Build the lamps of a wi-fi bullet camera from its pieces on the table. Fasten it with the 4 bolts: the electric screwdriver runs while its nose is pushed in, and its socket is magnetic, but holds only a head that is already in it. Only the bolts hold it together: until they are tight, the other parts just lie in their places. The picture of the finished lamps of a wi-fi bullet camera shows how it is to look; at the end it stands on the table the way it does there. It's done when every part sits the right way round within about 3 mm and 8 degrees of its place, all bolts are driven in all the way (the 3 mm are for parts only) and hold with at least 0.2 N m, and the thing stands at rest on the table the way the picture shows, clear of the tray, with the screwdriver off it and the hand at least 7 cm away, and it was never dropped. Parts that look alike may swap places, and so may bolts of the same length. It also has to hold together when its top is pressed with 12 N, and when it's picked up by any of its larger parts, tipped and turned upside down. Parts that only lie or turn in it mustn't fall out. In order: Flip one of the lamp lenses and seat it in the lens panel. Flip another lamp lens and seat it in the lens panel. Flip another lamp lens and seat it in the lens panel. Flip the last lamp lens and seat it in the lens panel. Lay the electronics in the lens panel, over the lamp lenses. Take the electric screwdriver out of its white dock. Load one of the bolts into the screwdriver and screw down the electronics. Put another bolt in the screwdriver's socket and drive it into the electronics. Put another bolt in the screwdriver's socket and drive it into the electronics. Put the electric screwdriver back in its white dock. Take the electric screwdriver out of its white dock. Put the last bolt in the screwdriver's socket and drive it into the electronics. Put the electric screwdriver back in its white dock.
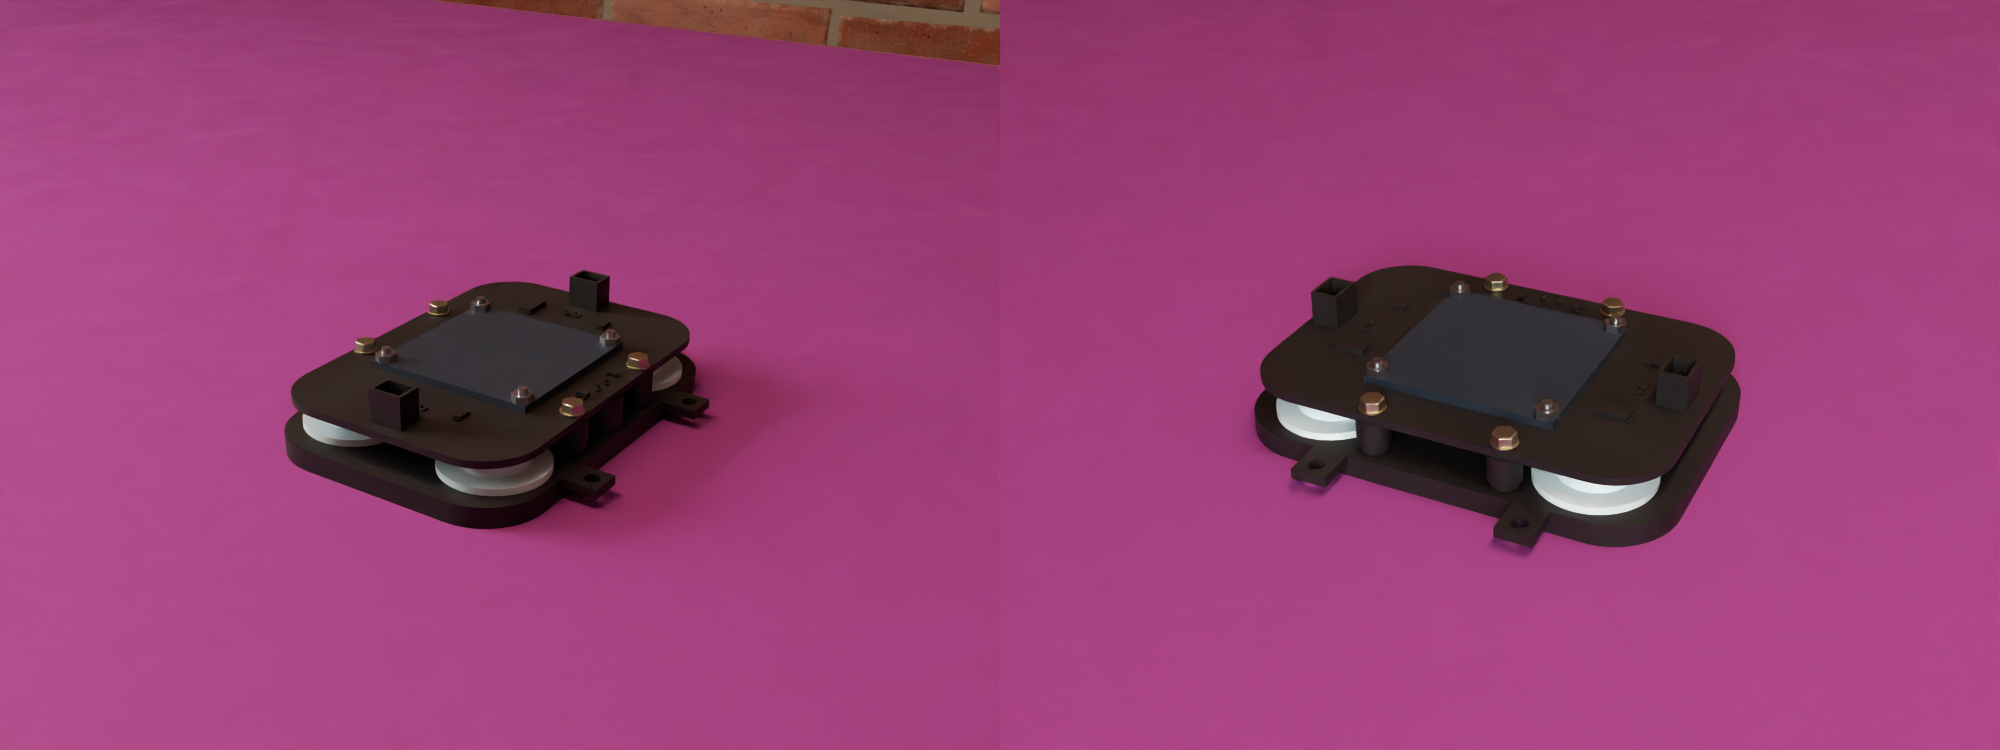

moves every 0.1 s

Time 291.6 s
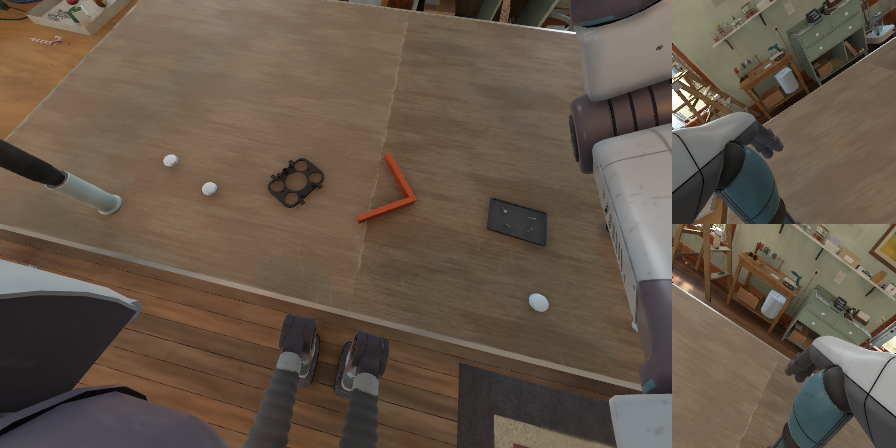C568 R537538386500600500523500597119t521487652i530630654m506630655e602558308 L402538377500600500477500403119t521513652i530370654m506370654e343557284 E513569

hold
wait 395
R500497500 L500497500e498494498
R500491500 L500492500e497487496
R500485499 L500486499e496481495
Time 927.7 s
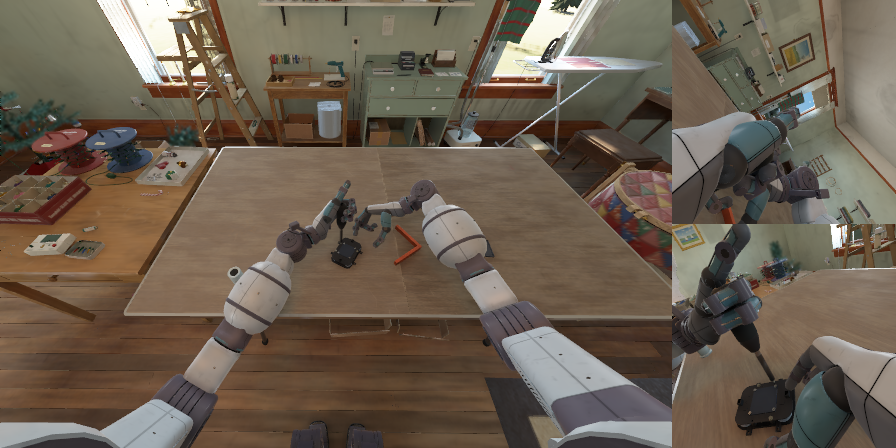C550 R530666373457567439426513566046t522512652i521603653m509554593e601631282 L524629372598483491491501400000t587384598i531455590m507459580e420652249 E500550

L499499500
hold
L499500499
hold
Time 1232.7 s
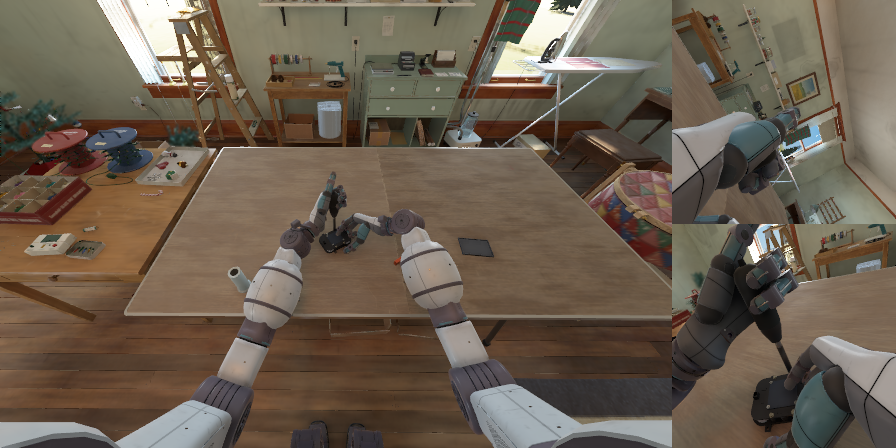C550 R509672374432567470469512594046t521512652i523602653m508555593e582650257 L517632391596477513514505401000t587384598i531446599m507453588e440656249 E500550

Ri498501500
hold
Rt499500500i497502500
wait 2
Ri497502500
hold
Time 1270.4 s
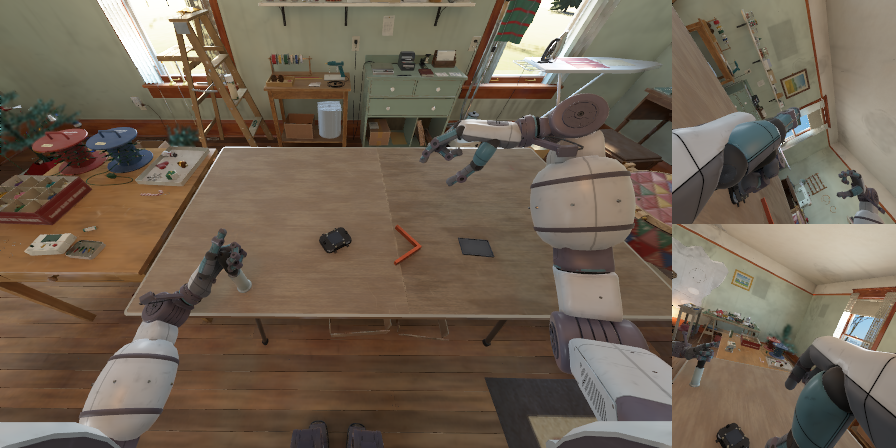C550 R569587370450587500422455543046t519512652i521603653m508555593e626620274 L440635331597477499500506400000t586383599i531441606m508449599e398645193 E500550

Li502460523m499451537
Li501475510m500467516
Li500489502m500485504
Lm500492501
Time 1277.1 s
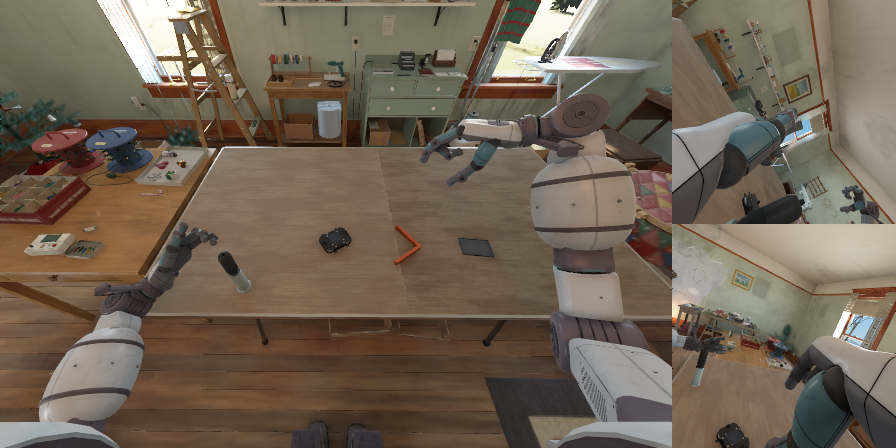C550 R569587370450586500422455543046t519512652i521603653m508555593e626620274 L410634335597476499500505400000t583382598i533400630m507395637e387640201 E500550

L475482500
L484471501e484489500
L492461502
L498460501
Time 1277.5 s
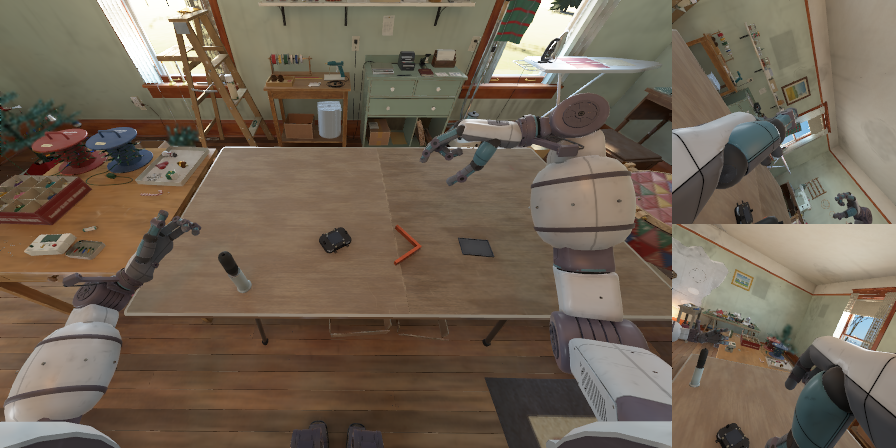C550 R569587370450586500422455543046t519512652i521603653m508555593e626620274 L403620336597477499500506400000t583382598i533400630m507395637e380636201 E500550

L501467500e489491496
L501478500
L501488499
hold
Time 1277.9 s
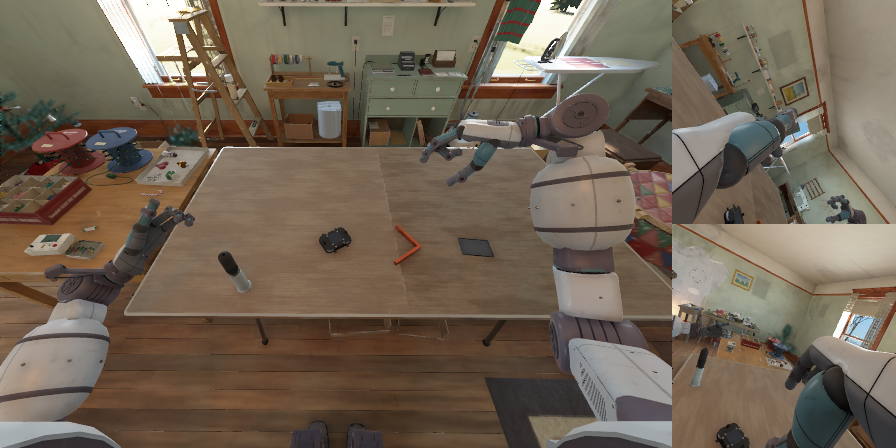C550 R569587370450586500422455543046t519512652i521603653m508555593e626620274 L404612336597477499500505400000t583382598i533400630m507395637e377633200 E500550

L500499500
hold
L500500500
hold
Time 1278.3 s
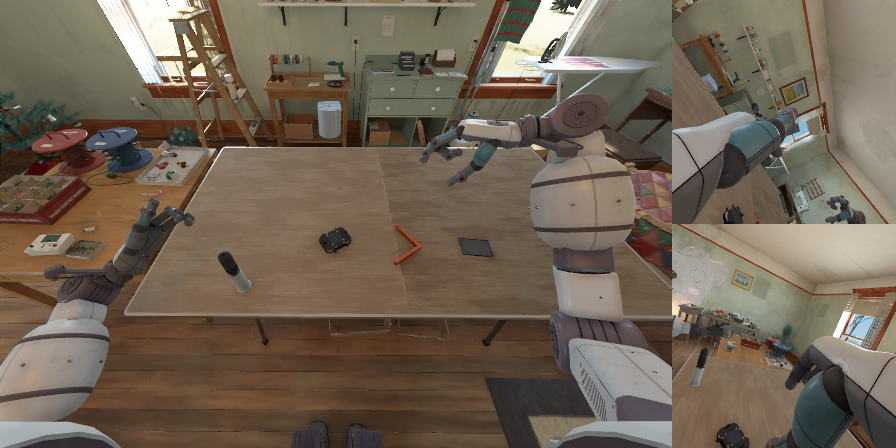C550 R569587370450586500422455543046t519512652i521603653m508555593e626620274 L404612336597477499500505400000t583382598i533400630m507395637e377633200 E500550

hold
hold
hold
hold
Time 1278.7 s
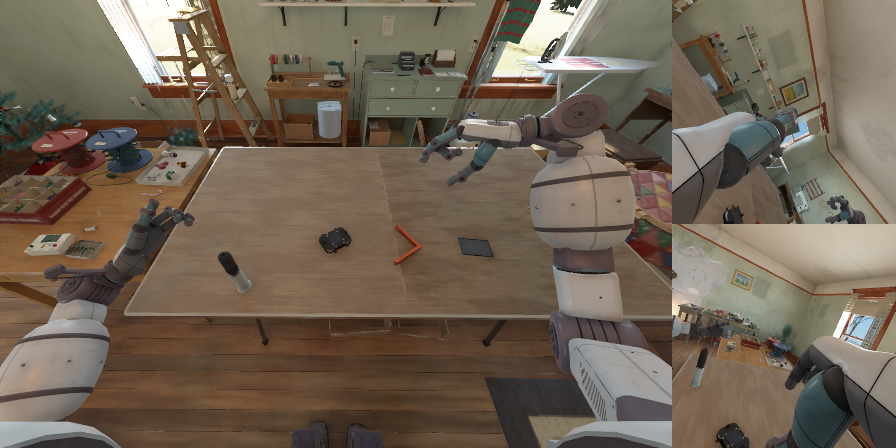C550 R569587370450586500422455543046t519512652i521603653m508555593e626620274 L404612336597476499500505400000t583382598i533400630m507395637e377633200 E500550

done
